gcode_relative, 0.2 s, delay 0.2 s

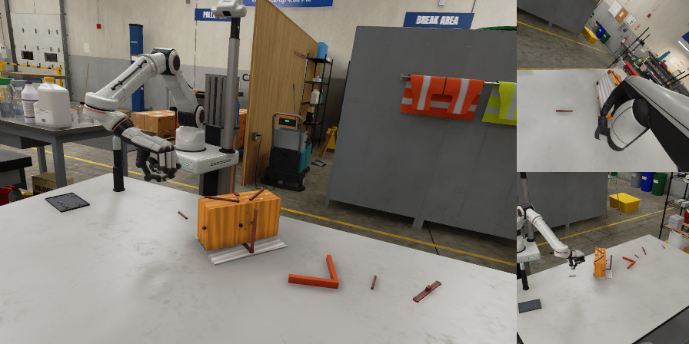R 543 387 156, -5 20 -98, -65 74 18, 0, tips 24 55 154, 26 77 157, 9 62 101, -14 58 89, -30 56 81. Base. Camera 1132 1136 503, -80 -52 -30, -56 82 10

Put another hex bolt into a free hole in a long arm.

G91 G1 X-15.8 Y40.7 Z10.2 A1.2 B-3.5 C3.1 S0.0
